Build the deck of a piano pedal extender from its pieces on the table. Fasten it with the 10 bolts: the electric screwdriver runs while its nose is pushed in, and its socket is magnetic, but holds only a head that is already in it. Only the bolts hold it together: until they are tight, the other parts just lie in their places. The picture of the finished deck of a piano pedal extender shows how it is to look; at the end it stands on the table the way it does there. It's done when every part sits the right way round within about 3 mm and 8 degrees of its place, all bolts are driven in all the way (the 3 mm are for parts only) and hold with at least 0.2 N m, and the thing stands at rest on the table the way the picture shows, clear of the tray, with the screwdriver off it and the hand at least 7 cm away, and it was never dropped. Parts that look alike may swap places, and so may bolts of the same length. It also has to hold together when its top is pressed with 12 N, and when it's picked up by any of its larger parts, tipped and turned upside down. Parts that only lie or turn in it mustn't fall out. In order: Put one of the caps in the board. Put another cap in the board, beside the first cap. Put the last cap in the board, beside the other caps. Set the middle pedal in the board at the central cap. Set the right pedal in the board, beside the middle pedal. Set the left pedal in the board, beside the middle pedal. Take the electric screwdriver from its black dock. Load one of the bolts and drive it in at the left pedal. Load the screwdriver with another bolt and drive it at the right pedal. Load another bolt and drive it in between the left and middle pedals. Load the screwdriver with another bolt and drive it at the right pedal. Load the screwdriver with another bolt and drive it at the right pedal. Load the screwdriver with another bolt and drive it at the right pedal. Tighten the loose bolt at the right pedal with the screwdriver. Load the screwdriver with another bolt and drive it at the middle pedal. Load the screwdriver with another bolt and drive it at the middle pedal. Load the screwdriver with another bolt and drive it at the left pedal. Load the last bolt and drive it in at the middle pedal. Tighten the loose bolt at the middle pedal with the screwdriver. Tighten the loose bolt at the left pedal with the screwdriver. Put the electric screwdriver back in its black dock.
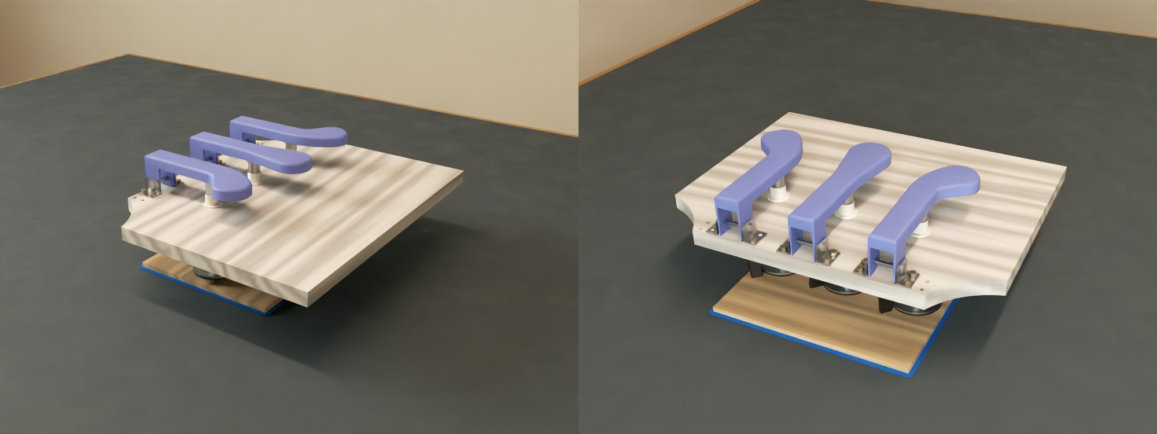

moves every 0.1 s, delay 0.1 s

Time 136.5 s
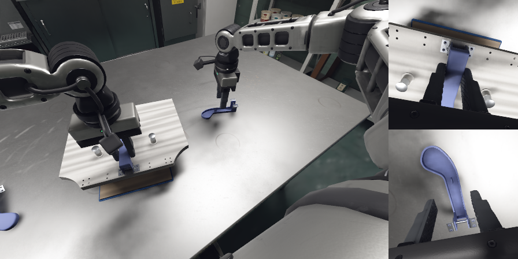C548 R525602374501600500488500599048e576527327 L460587306501600501405501470022e403522262 E472548

L501500500
hold
hold
L500500500
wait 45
R500504500
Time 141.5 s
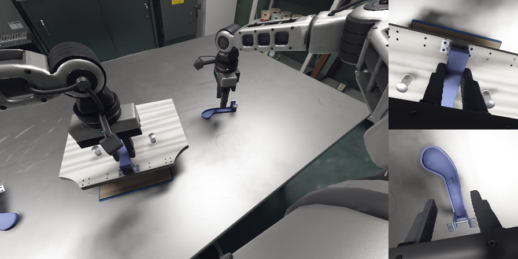C548 R525602374501600500488500599048e576527327 L461587306501600501405501470022e403522262 E472548

R499511501500499500500
R499517501e494504502
R499521501500499500500
R500520501
R501517500
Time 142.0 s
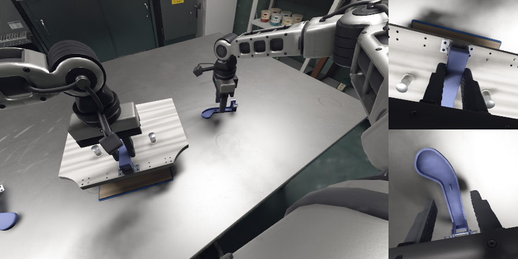C548 R524609374501600500486500599048e574529328 L461586306501600501405501470022e403521262 E472548

R501510500
R500504500
hold
R500500499500500500460
R500500499500500500460
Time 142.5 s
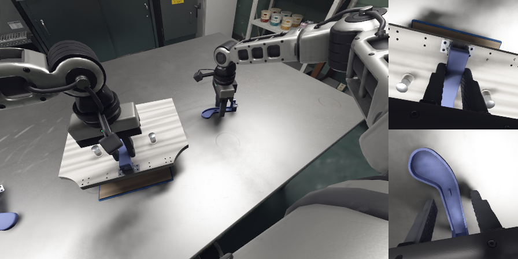C548 R525613375501600500486500599048e573531328 L461586306501600501405501470022e403521262 E472548

R500500500500500500466
hold
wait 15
R500498500 L500500500500500500516
R500491500
R499481500500499501500
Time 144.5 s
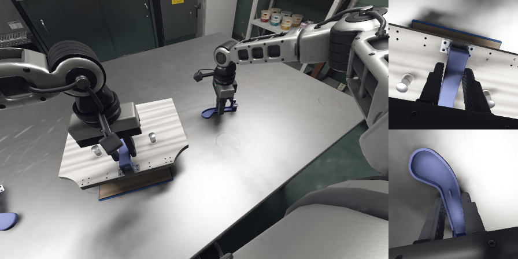C548 R525612374501600500486500599024e573531328 L461586306501600501405501470038e403521262 E472548

R494469499499497503500
R487462495498492506500e505486498 L500498499
R475461489496485511500 L499490499e500491499
R466463483495479516500 L499482498500498500510
R461464478495476520500 L501475496498493497500
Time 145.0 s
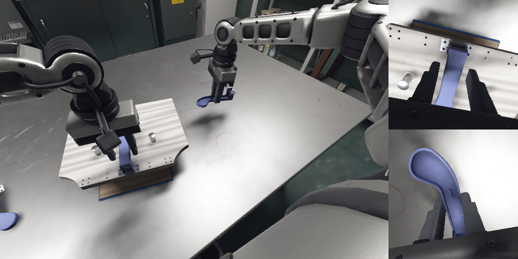C548 R517596371489599495470502595024e576526327 L460584305501600501405501469041e403521261 E472548

R460464475496475522500 L504474493495486493500
R461462475497476523500 L505480490493479488500
R463461475499477523500 L506488488491474485500
R464461473501477524500 L507490487489471484500
R466460471503478525500 L507489488488470485500
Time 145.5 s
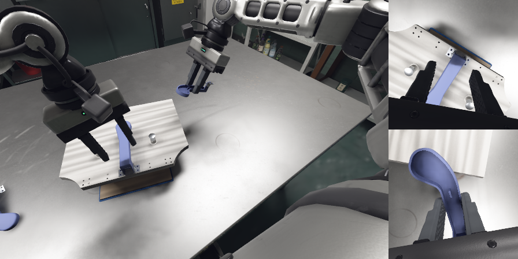C548 R496576358456587478434486574024e578526327 L463574301521598493422512438048e398519257 E472548

R468460470504480526500e506502498 L507486490488470485500
R470461468505481526500 L507485491487470485500
R473461465506483526500 L506482493485471485500
R475462463507484527500 L505482494484472484500
R475460463508486527500 L505478496484472484500
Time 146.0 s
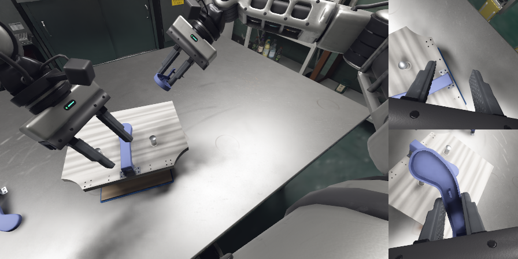C548 R480557341430562464429446545024e580530325 L466568296552585490470507405048e390524248 E472548

R475461462509487527500e504506498 L504477497483473485500
R478462460510489527500 L503476499482473484500
R481463459510491527500 L501475500482474484500
R482465458510493527500 L499474501481475484500
R483466459510494527500 L497473503480476483500e491500480
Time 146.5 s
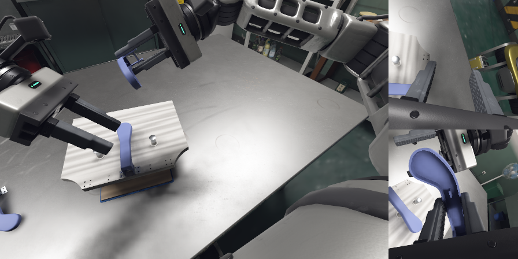C548 R468537320415531456458411519024e583534324 L467555295577564499518477404048e384527238 E472548

R485467461510495526500e492523502 L495473504479476482500
R488469464509497523500 L493472505479477482500
R492476472507498518500e489519503 L492471506479479481500
R495483482505498512500 L490471506479480481500e494500480
R498492492502499506500e494509501 L488473507478480480500
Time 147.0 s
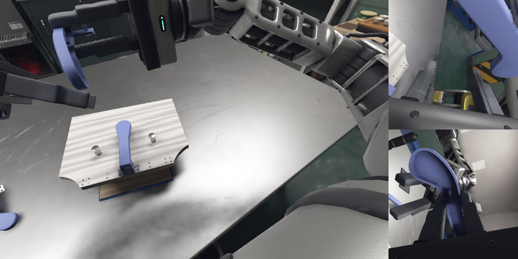C548 R461519301412503453496400501024e579541325 L464537298592537515538434434048e380525228 E472548

L486473507478481479500
L484474506477483478500
L481473506478483478500
L478474506479484478500
R500500499 L480478505481487479500
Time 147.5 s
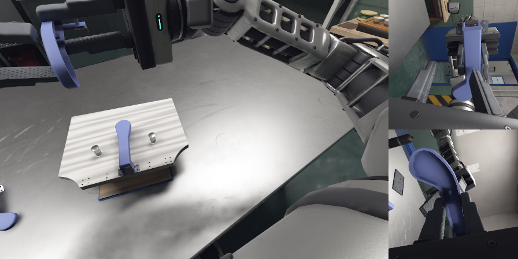C548 R461518300412500453500400500024e577544325 L455523301592511536520404479048e377526216 E472548

L485484505485490484500
L491489503490494489500
L496494501496497495500
hold
hold
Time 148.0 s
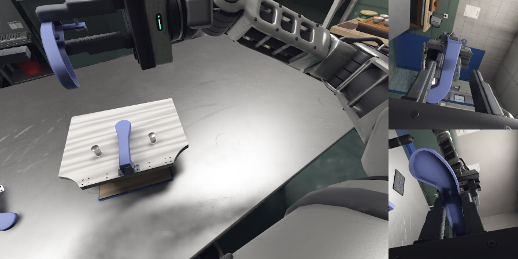C548 R461518300412500453499400500024e577544325 L450517302588500547500400500048e377527209 E472548

L500500500500500500500
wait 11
L504501501
L510503503
L516504505e501497511
L521503509500500499500
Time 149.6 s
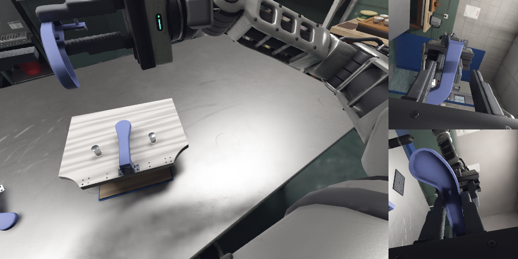C548 R461518300412500453499400500024e577544325 L452518303588500547500400500048e377527211 E472548

L522502510
L519502509
L512500505
hold
hold
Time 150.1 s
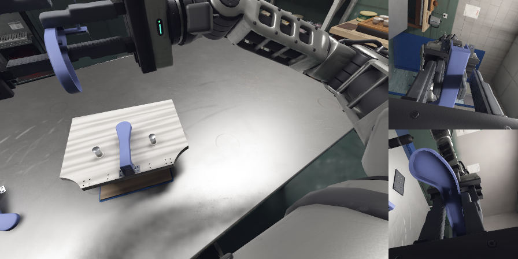C548 R461519300412500453499400500024e577544325 L461519307588499547499400500048e378528219 E472548

hold
L500500501500500500460
L500500501500500500460
L500500500500500500469
hold
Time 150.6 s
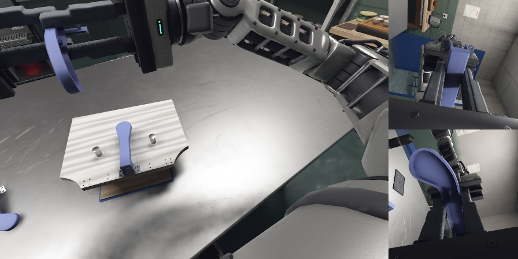C548 R461519300412500453499400500024e577544325 L461519307588499547499400500023e378527219 E472548

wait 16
R500500500500500500524
hold
hold
R500500500
hold
hold
hold
R506499504
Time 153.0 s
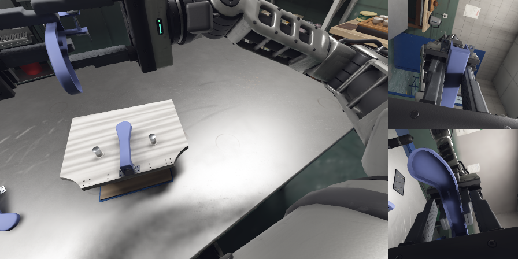C548 R461519300412500453499400500048e577544325 L461520307588499547499400500023e378527219 E472548

R513498508e508508495
R523499515e514513491 L495499497
R530503521500500498500e519514487 L489499493501501501500
R531509529500500491500 L494498492506504505500
R528517536501501484500 L506499494511507510500
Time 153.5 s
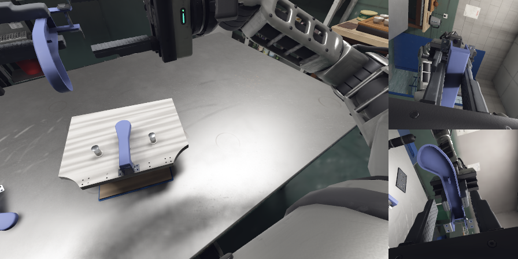C548 R470518306412501453498400501048e583547321 L459518306588499547500400500023e377527217 E472548

R524525543501502477500 L517500496517510515500
R522530545501503472500 L523499496522513519500e506488523
R523532544501504470500 L525501496524515520500
R526534542502506469500e494481506 L524504497525516521500
R531535540503507467500 L523507496526517521500
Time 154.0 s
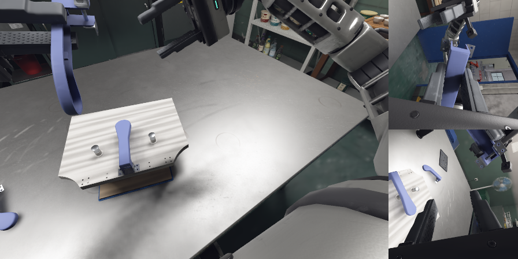C548 R483531328418538457457409500048e586540321 L467518303594513530524409465023e379522225 E472548

R536535538504509466500 L522510495526518520500
R540536535505511467500 L519515495525519519500
R544535532506512467500e502484500 L516517496524520519500
R547535527508513467500 L513519497524521519500
R549534523509514468500 L511520498523522518500
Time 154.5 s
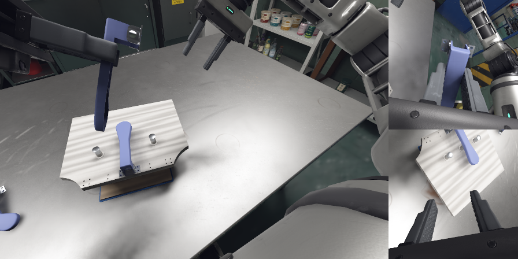C548 R503551347449582473414449507048e585534323 L478526301591539510531448420023e385519239 E472548

R549534518510515470500 L510523499523523518500
R548531513511514472500 L508525500522524518500
R540523508509511478500 L505527501521525517500
R529515505507508485500 L502528501520526517500
R515508503504504492500 L500529502520527517500
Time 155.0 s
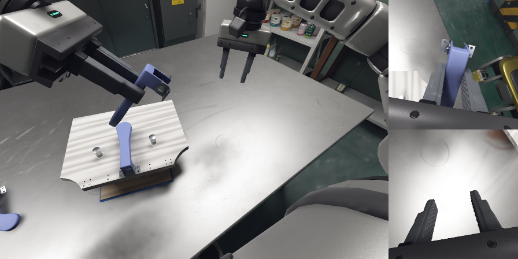C548 R528567356493600496404494526048e590532320 L483539301574567495500493400023e394517251 E472548

R505503500 L499530503519527517500
R500500500500500499500 L497531505517528518500e519494516
Re500498500 L495532507516528518500
L494532509515529518500
L493532510514530518500
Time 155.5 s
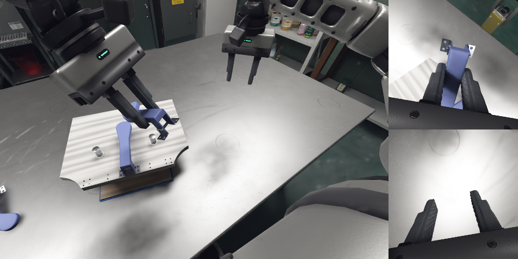C548 R532569357501600500404501529048e591532319 L482555303545589491449517416023e403514261 E472548

R500501499 L493533512512530519500
L493532513511529519500
L493533513509526517500
L494536512508522514500
L496534507505514509500
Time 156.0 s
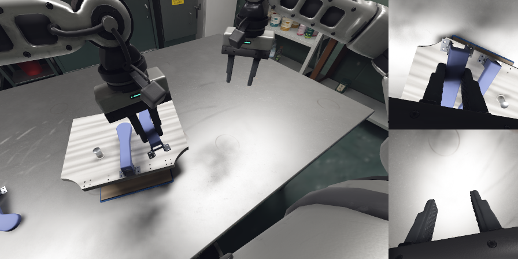C548 R532570357501600500404501529048e591532319 L478574309508600496410506458023e415515269 E472548

L497526502502506504500
L498514500
R500500500 L500505500
hold
hold
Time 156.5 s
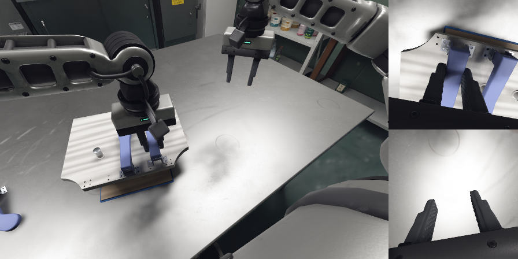C548 R532570357501600500404501529048e591532319 L477585311500600500405500470023e418520271 E472548

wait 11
L500500500
L500503500501500500500
L499506499
L499506499
L500505500
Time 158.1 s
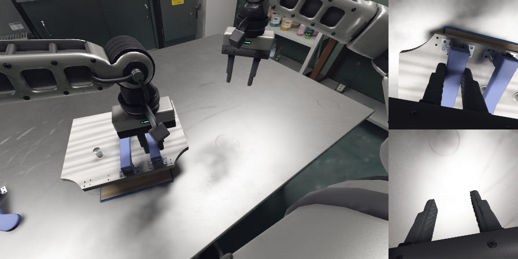C548 R532570357501600500404501529048e591532319 L476587311500600501405500470023e417520271 E472548

L501504500
L500502500
L500502500
L500502500
hold
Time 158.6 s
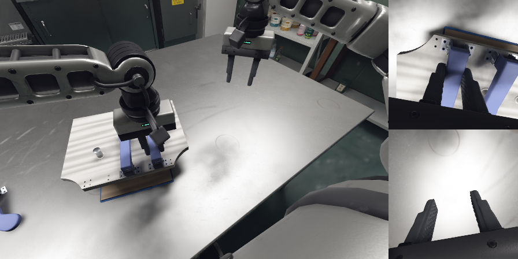C548 R532570357501600500404501529048e591532319 L476589311500600501405500470023e417521271 E472548

hold
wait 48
L500502500501500500515
hold
hold
hold
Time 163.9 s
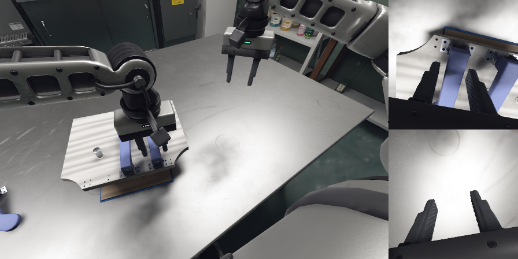C548 R532570357501600500404501529048e591532319 L477589311500600501405500470038e417521271 E472548

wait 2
L500496499
L499488499
L496480498500499500500
L491474496500496500500
L482473492500491500500
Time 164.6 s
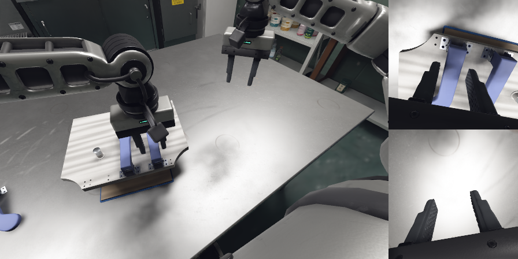C548 R532570357501600500404501529048e591532319 L476585311500600502405500469038e416519270 E472548

L470477489500486500500
L460481485499482500500
L454482483499480500500
L452481481500478500500
L452481482500478500500e468489462
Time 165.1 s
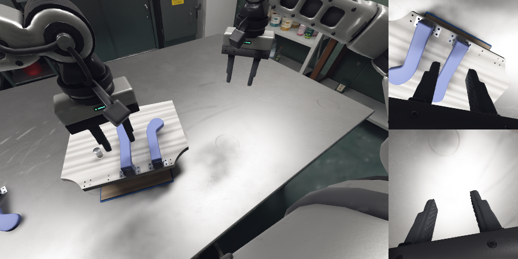C548 R532570357501600500404501529048e591532319 L459573304499600501416500445038e402512259 E472548

L452481482499478500500
L452481482499478500500
L451481483500478500500
L451481483500478500500
L452481484499478500500e485496462
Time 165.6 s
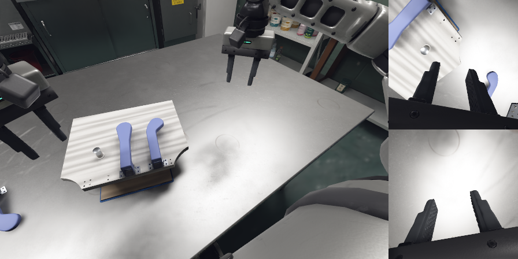C548 R532570357501600500404501529048e591532319 L433562294500600501445501416038e387509238 E472548

L452481483499478500500
L451482481499478500500
L451483480500478500500
L451483481500477501500
L452483483499477501500e496499474
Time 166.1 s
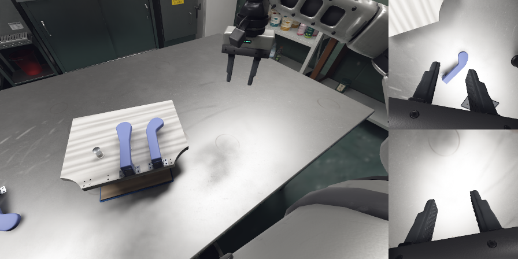C548 R532569357501600500404501529048e591532319 L407552285500600501483501401038e381509218 E472548

L453482484499478500500
L455482484500479500500
L460483485500482501500
L470487489499486501500
L481492493499491500500
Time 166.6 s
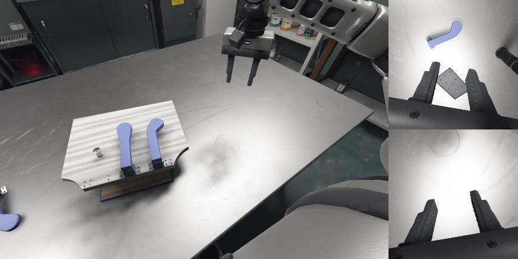C548 R532570357501600500404501529048e591532319 L383543276500600501523501403038e379510207 E472548

L491497497
hold
hold
hold
hold
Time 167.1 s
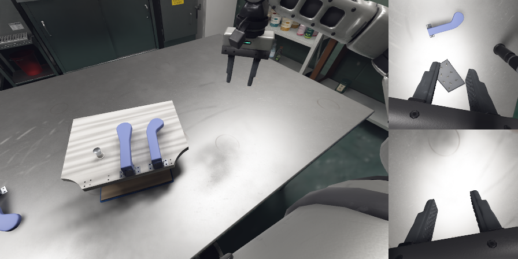C548 R532570357501600500404501529048e591532319 L378541274500600500530500405038e379510206 E472548

R501500500 L500500501 B499500497
R504500499500501500500 L502500504500501500500 B498500490
R511500498500502500500 L505500510500502500500 B496500479
R517500497500503500500 L508499516500503501500 B494500468
R522500495500504500500 L510499519500504501500 B491500458
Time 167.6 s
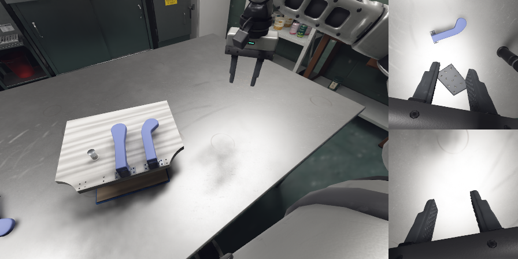C548 R535570356501600500405501531048e591532319 L379541277500600500528500404038e379509206 E472548

R522500494500505500500 L510500520500505500500 B489501450
R521500494500505500500 L510500519501505500500 B487501441
R519500495500504500500 L509500517501504500500 B486501434
R518500495500503500500 L509500515500504500500 B485501428
R515500495500503500500 L508500513500503500500e505494512 B485501424
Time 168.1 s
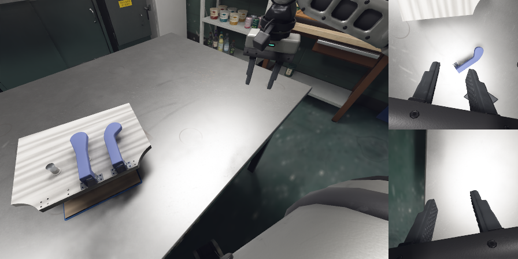C548 R546570353501600500408501539048e598531314 L384541287500600500521500402038e381507214 E472548

R511500496500503500500 L506500511500502500500 B484501421
R509500497 L505499508500502500500 B483501420
R506499498500501500500 L504500505 B483501419
L502500502 B484501420
R499500500 L499500500 B484501423
